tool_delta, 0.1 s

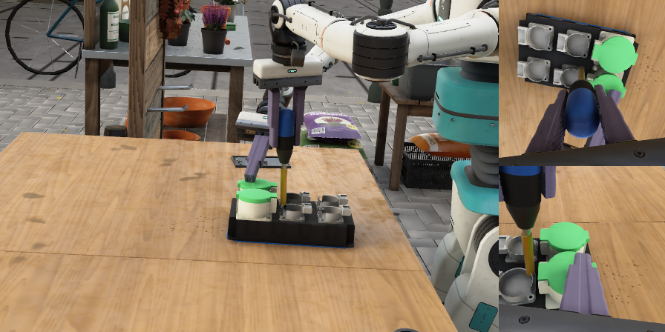R 31 496 1671, -22 51 -83, -97 -1 25, 0. L 95 407 1636, 3 99 12, -95 7 -30, 36. Base. Camera 1363, 2 27 96, 100 -6 0

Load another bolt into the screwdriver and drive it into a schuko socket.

R476495510501494501501 L508502498505500516490 B500500500
